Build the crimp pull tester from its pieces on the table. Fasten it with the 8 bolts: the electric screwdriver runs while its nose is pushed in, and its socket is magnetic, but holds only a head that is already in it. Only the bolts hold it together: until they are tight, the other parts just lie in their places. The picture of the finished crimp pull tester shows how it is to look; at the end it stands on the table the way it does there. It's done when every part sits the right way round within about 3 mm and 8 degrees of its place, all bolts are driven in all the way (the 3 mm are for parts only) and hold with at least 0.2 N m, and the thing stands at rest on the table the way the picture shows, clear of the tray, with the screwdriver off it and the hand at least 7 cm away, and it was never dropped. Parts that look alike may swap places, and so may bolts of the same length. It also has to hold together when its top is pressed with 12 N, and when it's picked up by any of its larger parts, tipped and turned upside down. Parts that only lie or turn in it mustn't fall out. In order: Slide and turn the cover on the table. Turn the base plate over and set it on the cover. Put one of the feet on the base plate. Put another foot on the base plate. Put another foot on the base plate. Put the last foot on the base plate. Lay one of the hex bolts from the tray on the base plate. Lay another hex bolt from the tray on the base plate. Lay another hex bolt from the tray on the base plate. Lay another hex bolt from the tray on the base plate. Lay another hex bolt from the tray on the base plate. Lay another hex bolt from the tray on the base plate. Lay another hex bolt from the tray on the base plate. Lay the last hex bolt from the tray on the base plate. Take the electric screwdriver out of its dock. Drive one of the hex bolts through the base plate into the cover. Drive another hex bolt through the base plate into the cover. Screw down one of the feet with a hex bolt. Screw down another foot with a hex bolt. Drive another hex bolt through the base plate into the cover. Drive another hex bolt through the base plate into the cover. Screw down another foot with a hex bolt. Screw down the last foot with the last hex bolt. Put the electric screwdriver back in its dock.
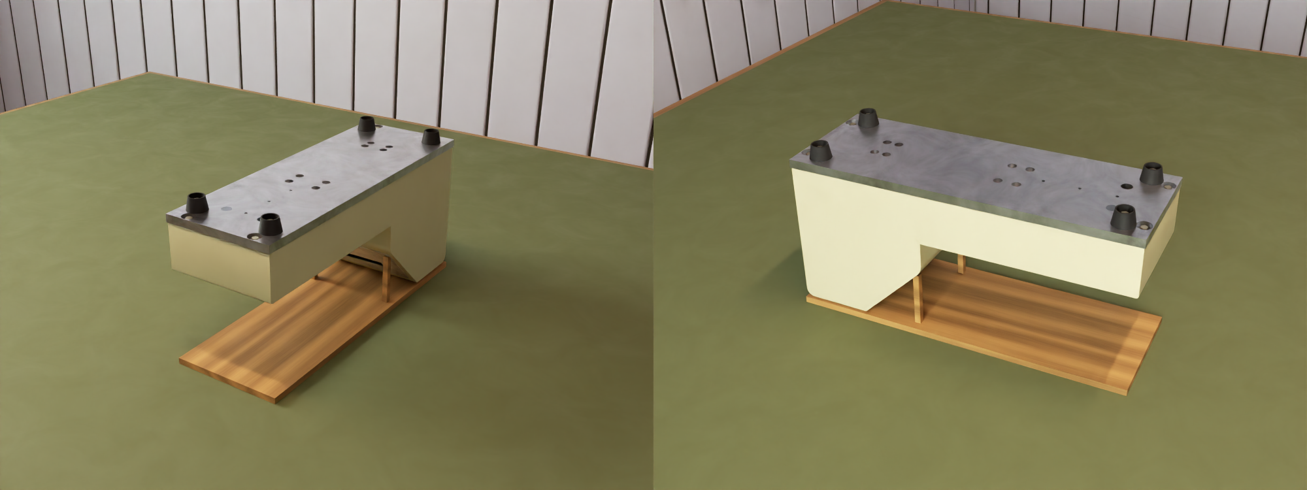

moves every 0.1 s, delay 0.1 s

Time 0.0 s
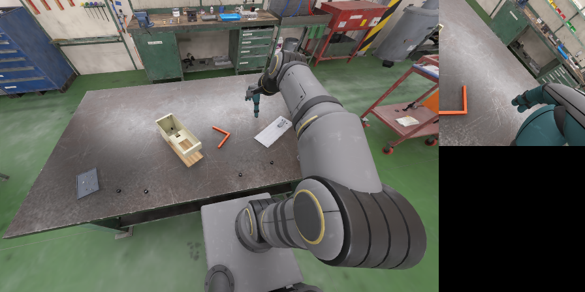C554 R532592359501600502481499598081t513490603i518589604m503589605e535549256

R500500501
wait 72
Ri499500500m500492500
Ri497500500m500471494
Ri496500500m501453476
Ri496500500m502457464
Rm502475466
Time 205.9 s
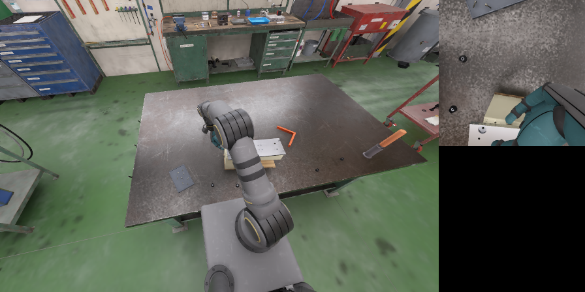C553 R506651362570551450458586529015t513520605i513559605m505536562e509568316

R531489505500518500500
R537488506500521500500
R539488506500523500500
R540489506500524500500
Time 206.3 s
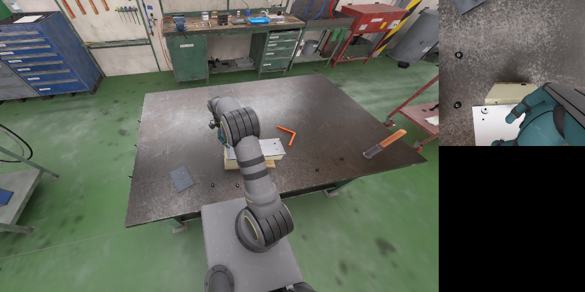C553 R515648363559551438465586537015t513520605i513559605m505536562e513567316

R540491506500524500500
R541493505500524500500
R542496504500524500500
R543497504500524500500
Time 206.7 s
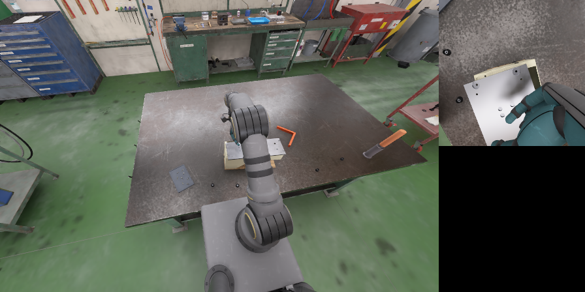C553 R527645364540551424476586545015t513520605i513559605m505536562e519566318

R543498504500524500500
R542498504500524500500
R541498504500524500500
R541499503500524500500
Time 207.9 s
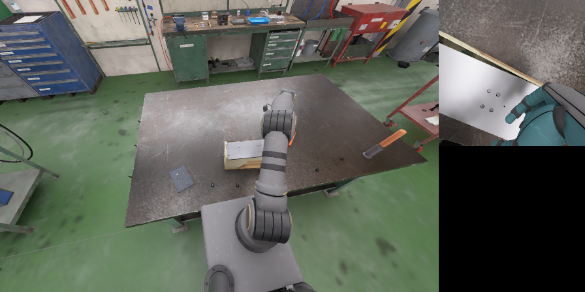C554 R566647366472551418516586548015t513520605i513559605m505536562e543577325

R542506502500524500500
R541508501500524500500
R540510502500524500500
R538511502500524499500
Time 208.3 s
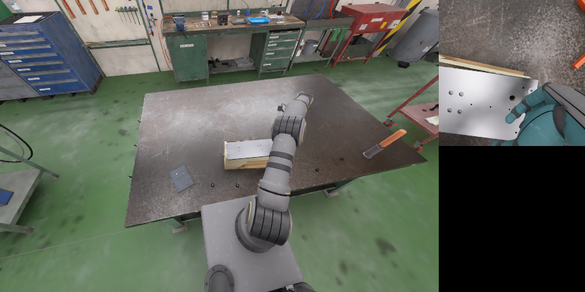C554 R580649367449550430530586541015t513520605i513559605m505536562e555585326

R533514502501521499500
R525516501501516499500
R514519500501510500500
R506520500
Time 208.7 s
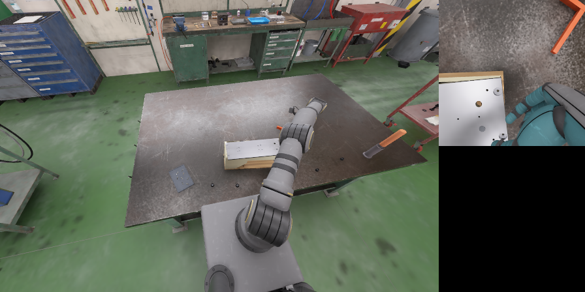C554 R588654368436551443538586534015t513520605i513559605m505536562e563592325

R501515501
hold
hold
hold
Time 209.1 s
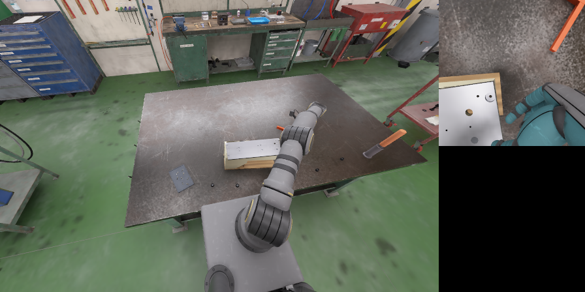C554 R589658368435551444539586534015t513520605i513559605m505536562e563594325

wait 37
R498500500
R496499500
R494499500
R493499499
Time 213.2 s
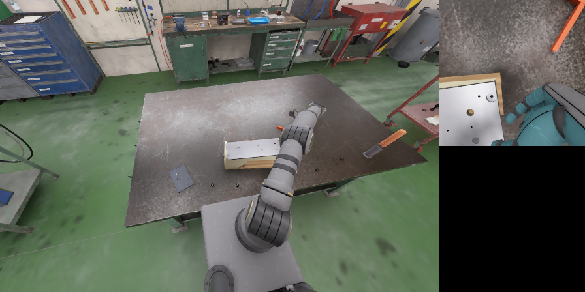C554 R588658369435551444539586534015t513520605i513559605m505536562e563594326

R494499499
R495499500
Ri499500500
R497500500
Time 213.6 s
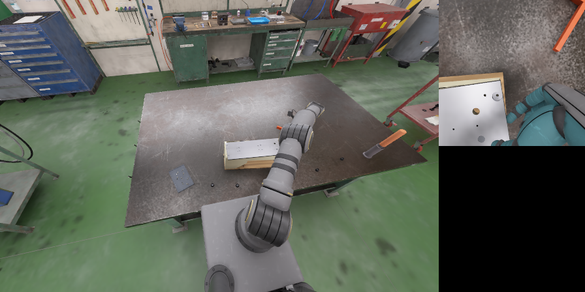C554 R586658368435551444539586534016t513520605i513560605m505536562e561591326

Ri500499500
R498500500i500498500
hold
hold
hold
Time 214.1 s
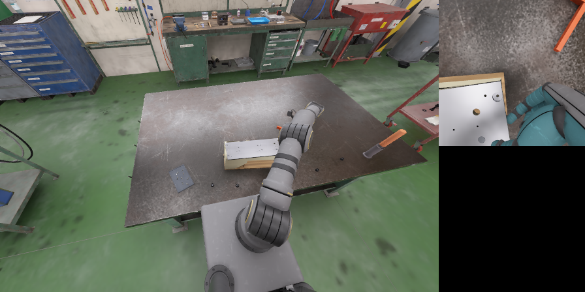C554 R586658368435551444539586534016t513520605i512559606m505536562e561591326

Ri501498500
hold
hold
Ri501498500
hold
hold
Ri500498499
hold
hold
Ri500498500
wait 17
R498499500
R496499500i501497499
R495499500
R495500500
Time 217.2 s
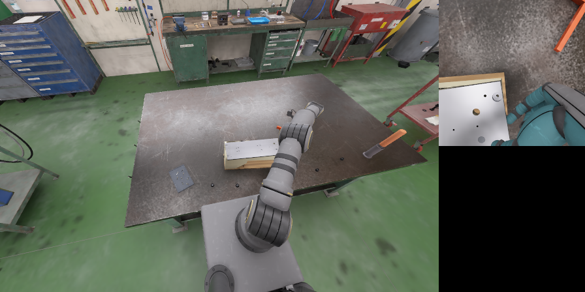C554 R586658368435551444539586534016t513520605i513559605m505536562e561591326

R495500500
R495500500
R495499500i501496500
hold
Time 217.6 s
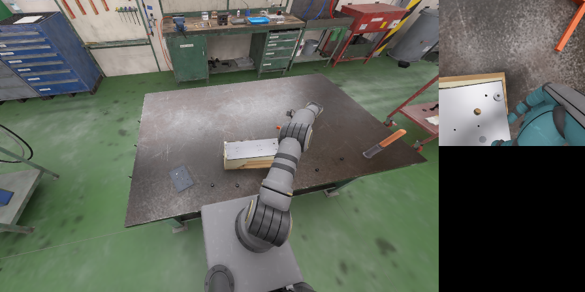C554 R585658368435552444539586534016t513520605i512560605m505536563e560590326

hold
R495500500
Ri501494500
Ri502494500
Ri502493500
hold
Ri502493499
Ri502493499
hold
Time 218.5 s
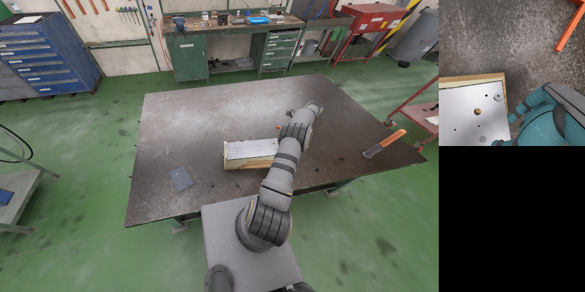C554 R585658368436552444539585534016t513520605i512560606m505536562e560590326

Ri502493499
Ri502492499
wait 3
Ri502492498
hold
hold
Ri502492499
hold
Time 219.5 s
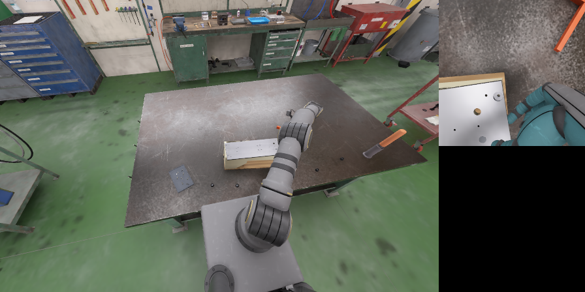C554 R585658368436552444539586534016t513520605i512559605m505536562e560590326

hold
hold
hold
Ri502491499
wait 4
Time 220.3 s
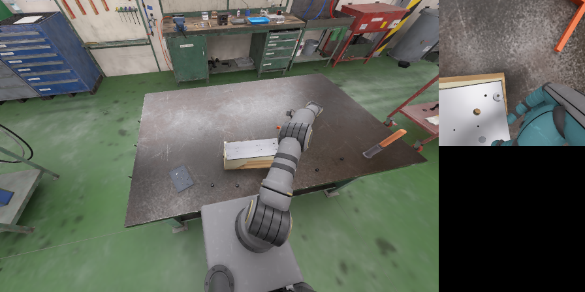C554 R585658368436552444539586534015t513520605i513558606m505536562e560590326

Ri502492498
hold
hold
R493500499
R492500499
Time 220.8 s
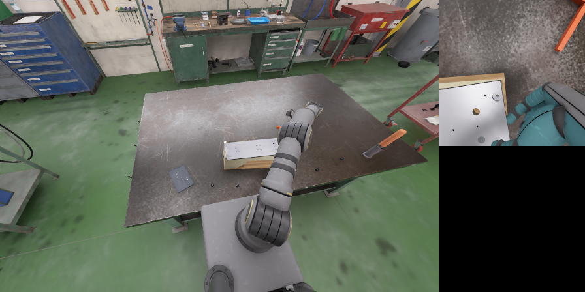C554 R585658368436552444539586534015t513520605i513557605m505536562e560590326

Ri501493499
R492499500i501494499
hold
hold
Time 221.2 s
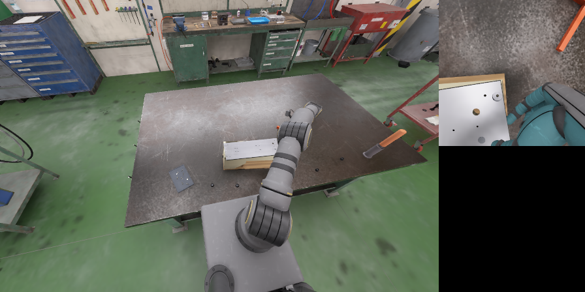C554 R584658368436552444539586534015t513520605i513558605m505536562e559589326

hold
Ri502494499
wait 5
Ri501494500
hold
hold
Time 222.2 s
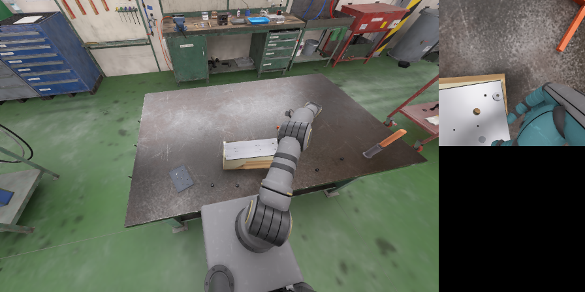C554 R584658368436552444539585534016t513520605i513559606m505536562e559589326

hold
Ri501493499
hold
Ri501493498
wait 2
R495500499i502494499
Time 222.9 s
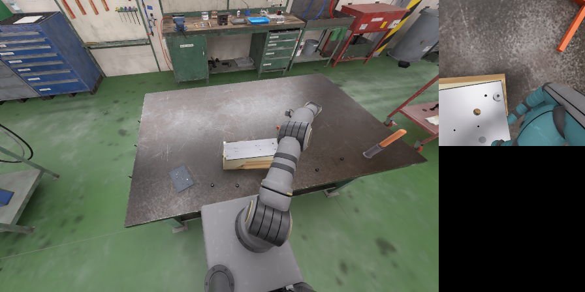C554 R583658368436552444539585534015t513520605i512558605m505536563e559589326

hold
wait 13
R493500500i502494500
R491500499
hold
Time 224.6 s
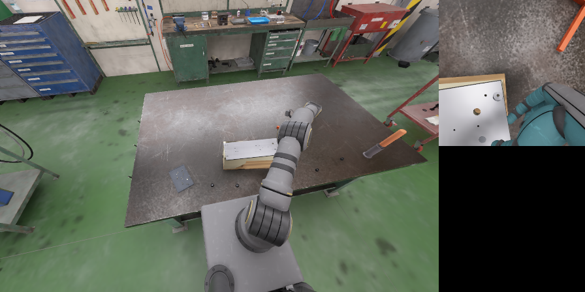C554 R583658368436552444539585534016t513520605i513559605m505536563e559589326

R491500499i502493499
R492500500
hold
R493500500
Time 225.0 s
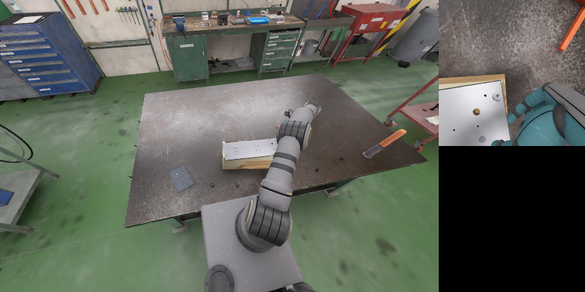C554 R582658368436552444539586534015t513520605i513559606m505536563e558588326

hold
hold
hold
hold
hold
hold
Ri501493499
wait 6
Ri502493498
hold
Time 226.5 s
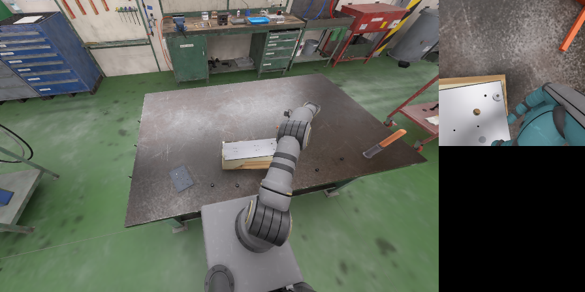C554 R582658368436552444539586534015t513520605i513559605m505536563e558588326

hold
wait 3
Ri501494500
hold
hold
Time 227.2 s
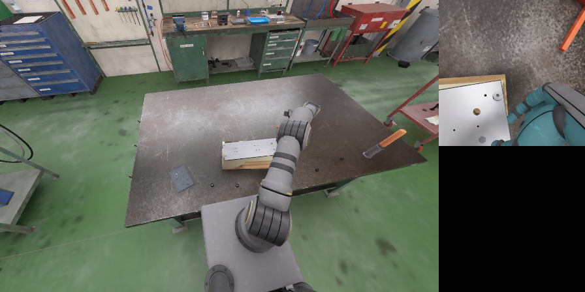C554 R582658368436552444539586534015t513520605i513558605m505536563e558588326

hold
hold
hold
hold
Ri502493499
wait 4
R494500500
R492500500e494499503
R491500499
R491500499
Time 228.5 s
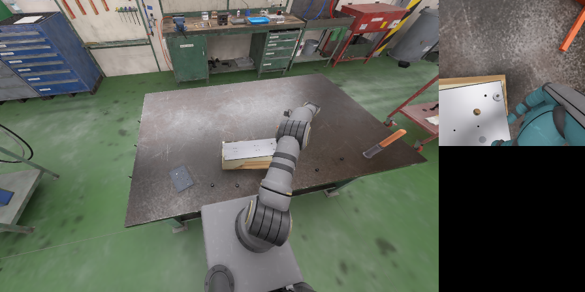C554 R581658368436552444539586534015t513520605i513559605m505536562e557588326

hold
R493500500
hold
hold
Ri502492499
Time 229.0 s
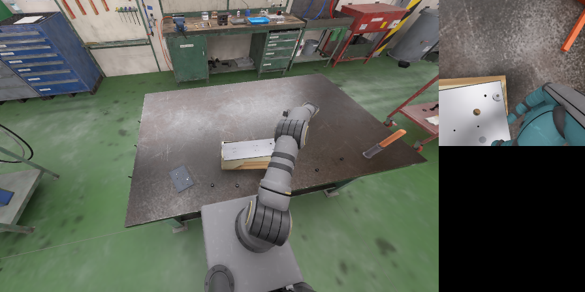C554 R581658368436552444539585534015t513520605i513559606m505536562e556587326

hold
hold
hold
Ri502492498
hold
hold
Ri501494499
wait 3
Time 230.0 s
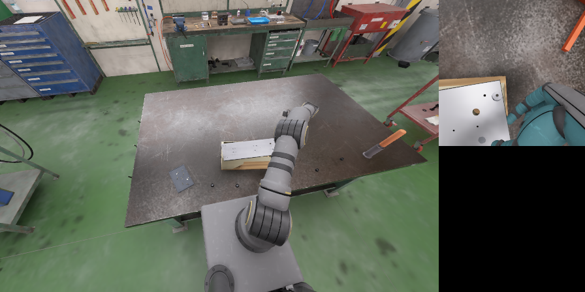C554 R580658368435552444539586534015t513520605i513558605m505536563e556587326

Ri501494499
hold
Ri501495500
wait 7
Ri502494499
hold
hold
hold
hold
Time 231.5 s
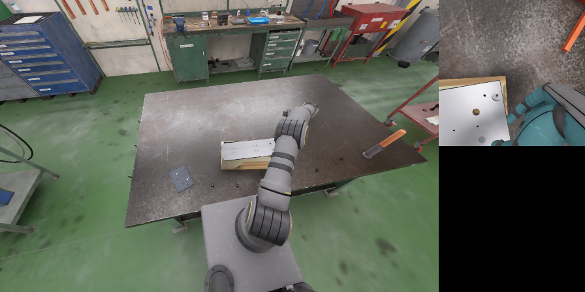C554 R580658368435552444539586534015t513520605i513558605m505536563e556587326

hold
Ri501495499
hold
hold
Ri501495499
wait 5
R495500499
R494500499
Ri500496499
hold
Ri501495499
R495500499
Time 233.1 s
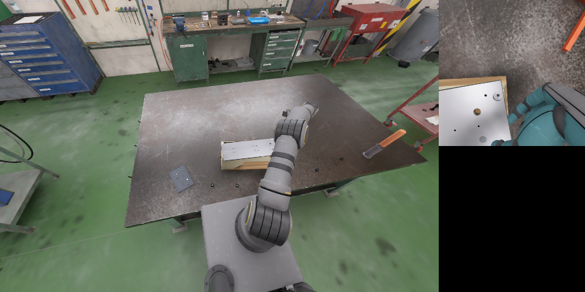C554 R580658368436552444539585534016t513520605i512559605m505536563e555587326

hold
hold
Ri502494500
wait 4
Ri502493500
hold
hold
Ri502493499
hold
hold
hold
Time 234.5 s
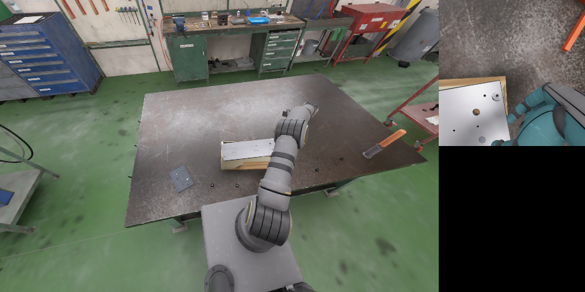C554 R580658368436552444539585534015t513520605i513558606m505536562e555587326

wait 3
Ri501494498
hold
hold
Ri501495499
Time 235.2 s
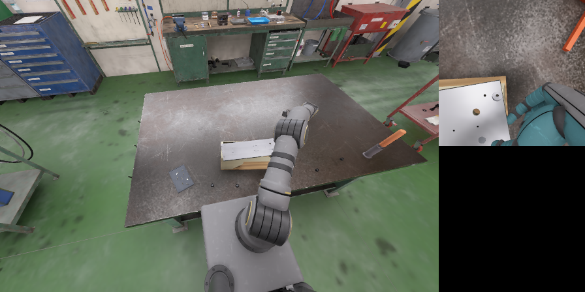C554 R580658368435552444539586534015t513520605i513558605m505536563e555587326

hold
hold
hold
Ri501495500
hold
hold
Ri502495500
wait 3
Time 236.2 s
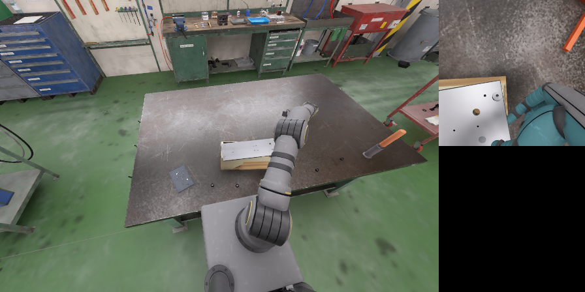C554 R580658368436552444539586534015t513520605i513559605m505536563e555587326

Ri501495499
hold
R497500499
R500499499i501495499
R504496500
R507491500
R508488500
R506489500
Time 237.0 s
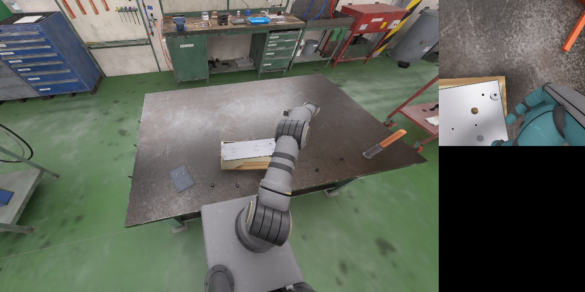C554 R582656368435551444539586534013t513520605i514555605m505536563e557588326

Ri499502501
Ri499504501
hold
hold
hold
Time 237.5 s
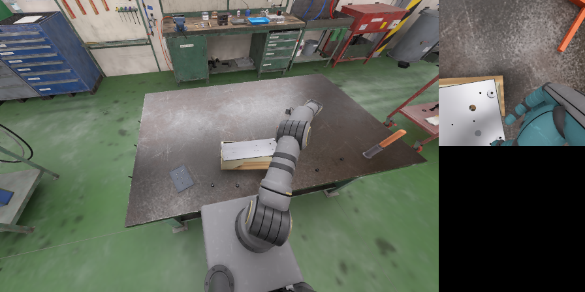C554 R583654368435551444539586534015t513520605i513558606m505536563e558588326

Ri500501500
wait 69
R500499500t500501500i500499500
R499495501501502497500
R499491503502504493500
R497491506504507488500t500502500i500499500
R495493508506510485500t500503500i500498500
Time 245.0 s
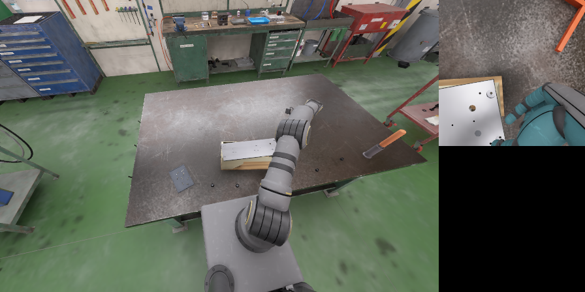C554 R582653369436555446543584534014t513521605i513558606m505536563e555584325

R494497509507511482500t500504499i500495499m500500499
R494499510507512481500t501508498i501491498m500500498
R494500510507512481500t501510497i501489497m500500497
R494500511507512481500t500506499i500494499m500500497
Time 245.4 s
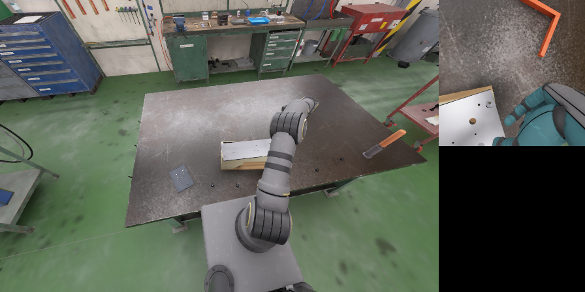C554 R581653372442570458562571533005t513526604i514552604m505536561e546576323

R494499511507511481500t500506499i500495499m500500497
R494499511507511481500t500502500i500499500m500500497
R493499511507512481500t500504499i501496499
R493501510507512481500t500502500i500499500m500500497
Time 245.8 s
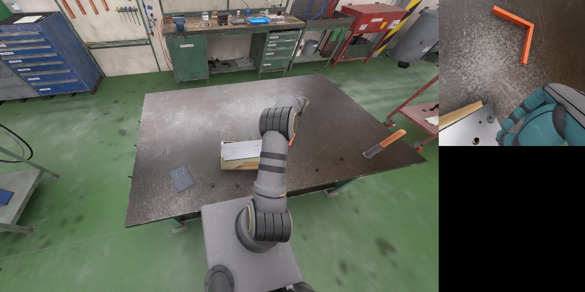C554 R579653375452582470578556529000t514532602i514546603m505536558e539572322

R493501510507512481500t500503499i500497499
R493501510507512481500t500501500i500499500m500500498
R493501510507512481500t500503499i500497499m500500498
R493501510507511481500t500501500i500499500
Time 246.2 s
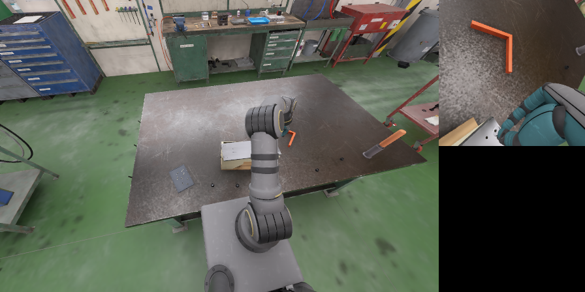C553 R577652379467593482591536520000t514534602i514544603m505537555e528568321

R493502510507511480500t500503499i500497499m500501498
R493502510507511481500t500501500i500499500
R493506510506511482500t500504499i500497499
R494510508506510484500i500496499
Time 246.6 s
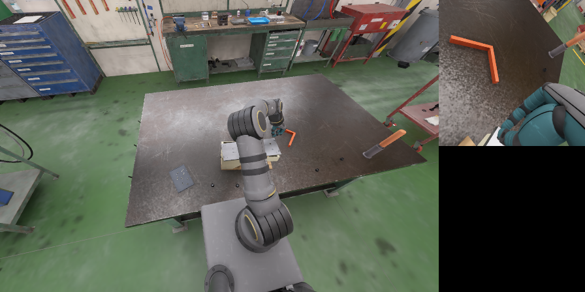C553 R575653383487599493599514509000t513534602i514544603m505537553e517571322

R497516506504507489500t500505499i501495499
R499518502
R501514500t501505498i501495498
Rt501506498i501494498
